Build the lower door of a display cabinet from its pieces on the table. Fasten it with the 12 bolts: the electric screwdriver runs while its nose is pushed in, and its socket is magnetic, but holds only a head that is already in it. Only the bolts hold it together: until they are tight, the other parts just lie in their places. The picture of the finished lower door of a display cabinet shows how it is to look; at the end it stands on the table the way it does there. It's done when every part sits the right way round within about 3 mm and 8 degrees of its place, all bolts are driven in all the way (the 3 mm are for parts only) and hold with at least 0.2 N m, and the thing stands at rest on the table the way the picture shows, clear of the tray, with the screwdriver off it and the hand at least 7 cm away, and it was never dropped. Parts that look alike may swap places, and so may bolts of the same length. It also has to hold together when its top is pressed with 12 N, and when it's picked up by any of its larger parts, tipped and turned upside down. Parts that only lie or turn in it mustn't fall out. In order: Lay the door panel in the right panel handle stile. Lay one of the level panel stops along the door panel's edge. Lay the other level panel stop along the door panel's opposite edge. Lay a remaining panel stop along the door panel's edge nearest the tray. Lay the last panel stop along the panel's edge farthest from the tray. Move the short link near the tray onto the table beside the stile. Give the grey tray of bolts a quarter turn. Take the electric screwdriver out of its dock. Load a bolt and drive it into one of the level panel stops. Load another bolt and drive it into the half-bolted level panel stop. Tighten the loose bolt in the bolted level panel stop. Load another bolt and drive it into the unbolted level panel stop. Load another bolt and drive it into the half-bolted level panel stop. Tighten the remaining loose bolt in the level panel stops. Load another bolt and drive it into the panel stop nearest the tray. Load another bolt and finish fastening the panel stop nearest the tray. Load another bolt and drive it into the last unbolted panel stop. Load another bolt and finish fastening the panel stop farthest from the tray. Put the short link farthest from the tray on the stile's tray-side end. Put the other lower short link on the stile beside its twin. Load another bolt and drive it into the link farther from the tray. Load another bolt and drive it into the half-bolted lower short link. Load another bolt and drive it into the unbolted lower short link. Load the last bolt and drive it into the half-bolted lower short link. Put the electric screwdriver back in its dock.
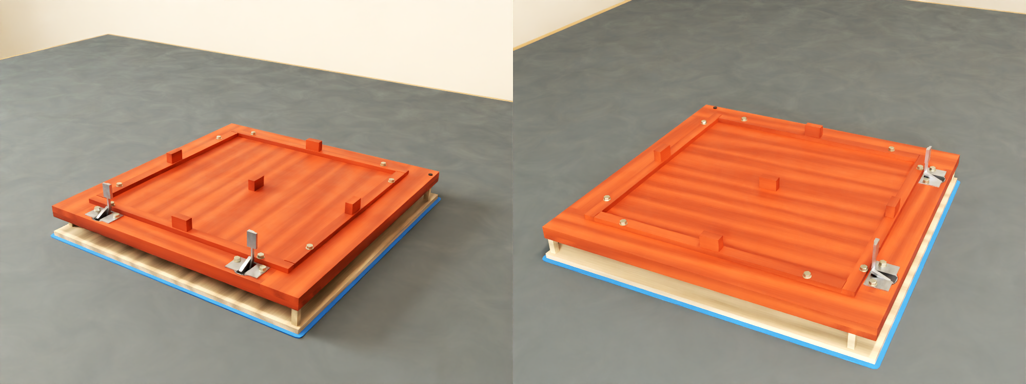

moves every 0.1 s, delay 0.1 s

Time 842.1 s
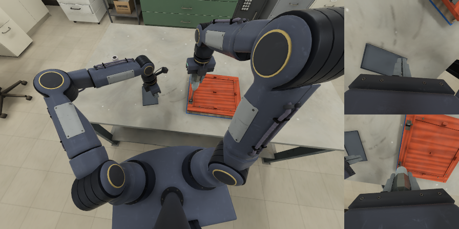C562 R531625357500600501599500514034e544531288 L480660361519598502553492415001e407586316

L512497507495471486500
R501503499 L512496507493471485500
R501503498 L512496508492471485500
R500503498 L512496508491472485500
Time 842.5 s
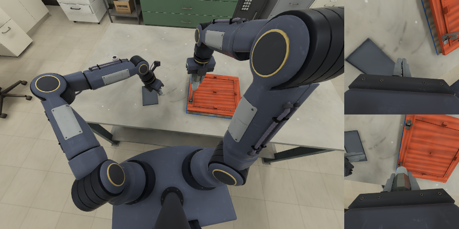C562 R531625357500600501599500514034e545531288 L486659364538592506580471447001e403589314

R499503498 L512496508489473485500e491513498
R499503499 L512496507488474485500
R499503500 L512496507486474484500
R500503500 L512495507485475484500
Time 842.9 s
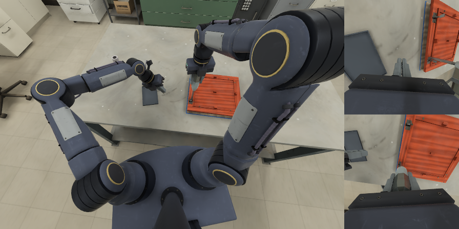C562 R530626357501600501599499514034e544531288 L491657368555583508583446489001e400593313

R501503500 L512495508483476484500
R501503499 L511495508483477484500e495518500
R501503498 L511495507482478483500
L511495507480479483500
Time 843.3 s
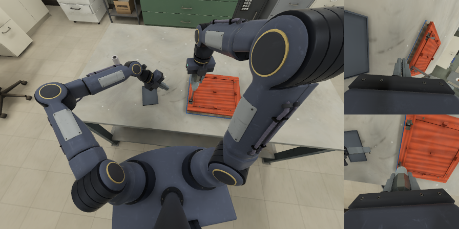C562 R531626357500600501599500514034e544531288 L497655372573568511560430538001e398600313

L512495508479480483500
R500504499 L512495508479482484500
L511495507478483484500
L510495507477484483500e500523501
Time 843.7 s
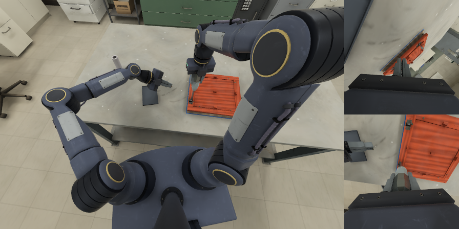C562 R531626357500600501599500514034e544531288 L502653376585552512528438573001e397607314

L510494507476485483500
L511494507476487483500
R500504499 L511494507474488483500e504525501
L510495507474489483500
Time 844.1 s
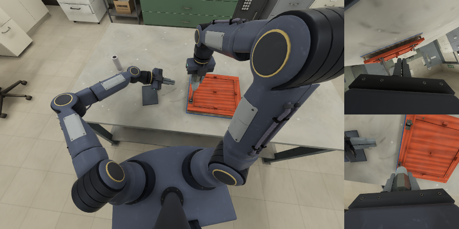C562 R531626357500600501599500514034e544531288 L506651379592536513502463593001e398617314

L509495507476491484500
L508495506479494486500
R500504499 L507496504484496489500
L504497502490497493500
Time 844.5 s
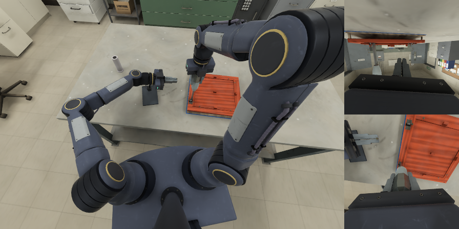C562 R530627357500600501599500514034e544531288 L509649382597520513487496599001e401625315

hold
hold
hold
hold
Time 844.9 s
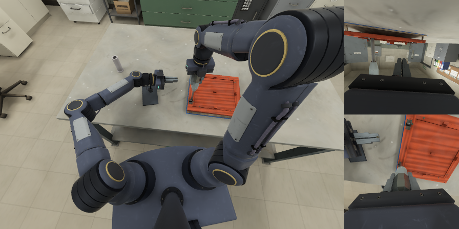C562 R530627357500600501599499514034e544531288 L509649382597518514486500599001e401626315

hold
hold
hold
hold
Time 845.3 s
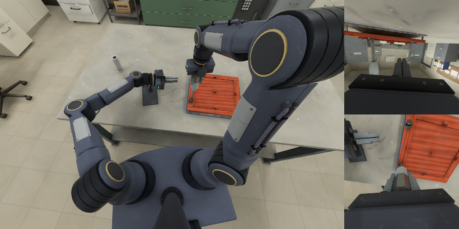C562 R530627357500600501599499514034e544531288 L509649382597518514486500599001e401626315

hold
hold
R500501499
R500499499
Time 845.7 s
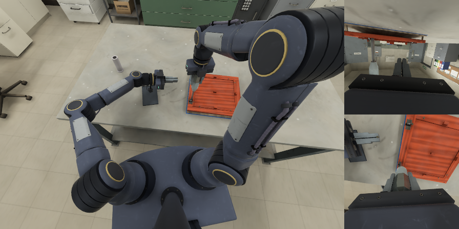C563 R530626357500600501599499514034e544531288 L509649382597518514486500599001e401626315

R500498499
R500498499
hold
hold
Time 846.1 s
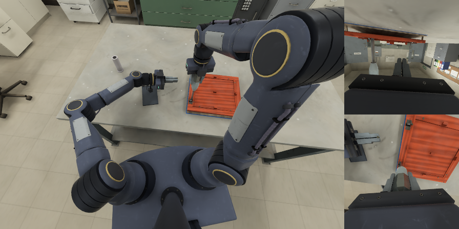C563 R530626357500600501599500514034e544531288 L509649382597518514486500599001e401626315

hold
hold
hold
hold
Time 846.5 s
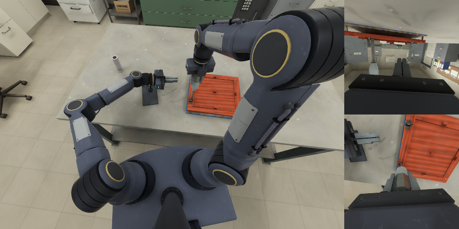C563 R530626357500600501599499514034e544531288 L509649382597518514486500599001e401626315

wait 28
R500494499
R500485499
R500471499
R500463499
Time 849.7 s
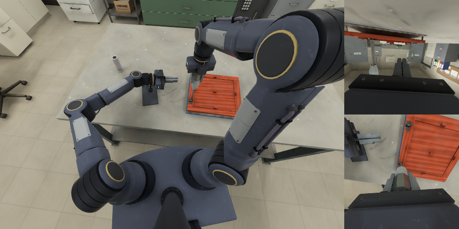C563 R530618356500600502599500514034e546530285 L509649382597518514486500599001e401626315

R498461502
R494461506e496500498
R487468514
R478478522
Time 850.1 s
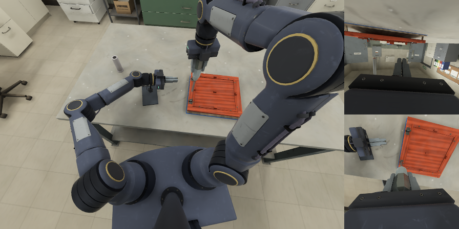C563 R527604360500600502599500514034e545530284 L509649382597518514486500599001e401626315

R473487529
R469493533
R469495533
R471495530
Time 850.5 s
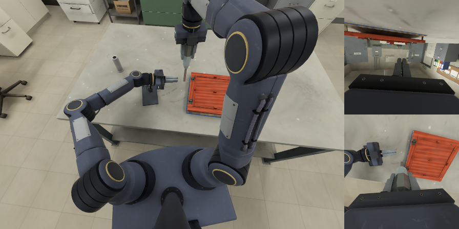C563 R515601374500600501599499514034e533535297 L509649382597518514486500599001e401626314

R477495525
R485497517
R492497509
R497498502
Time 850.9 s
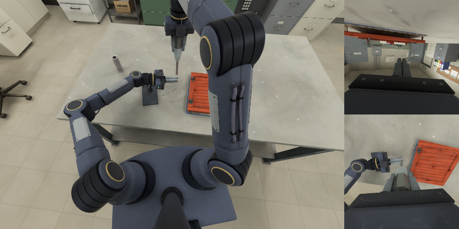C563 R507599382500600502599500514034e527541305 L509649381597518514486500599001e401626314

hold
hold
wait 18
R501500499
R504507498
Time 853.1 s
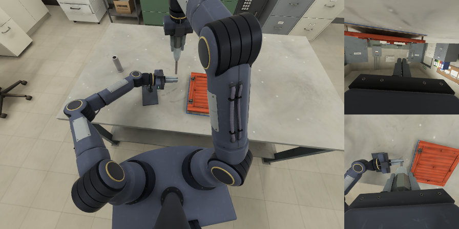C563 R507600382500600502599500514034e527541305 L509649382597518514486500599001e401626314

R507513497
R506514497
R503511497
R501507497
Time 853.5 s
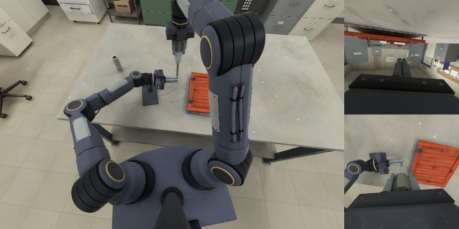C563 R509606381500600502599500514034e528541304 L509649382597518514486500599001e401626314

R501503498
R502500499
R502500501
R500500501
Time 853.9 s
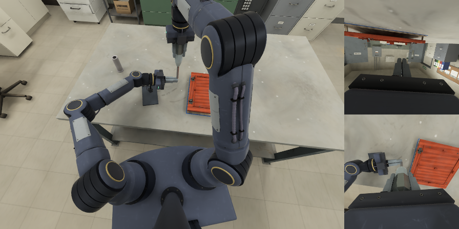C563 R509607381500600502599500514034e528541304 L509649382597519514486500599001e401626314

R499500500
R499501498
R500503498
R501504498 L501497499
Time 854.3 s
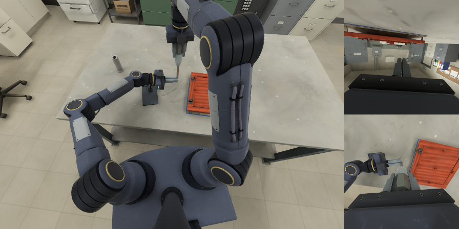C563 R509608382500600502599499514034e528541305 L509649382597519514486500599001e401626314

R501505499 L501496499500500498500
R500505499 L501496499500500496500
R500504499 L501496499501500493500
L501496499502500491500
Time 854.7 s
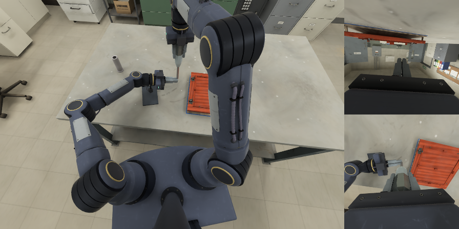C563 R509609382500600502599499514034e528541305 L509649382598516514486501599002e401629314

R501503499 L502497499502500491500
L502497499501500491500
L501498499501500492500
R500502498 L500497499501500495500
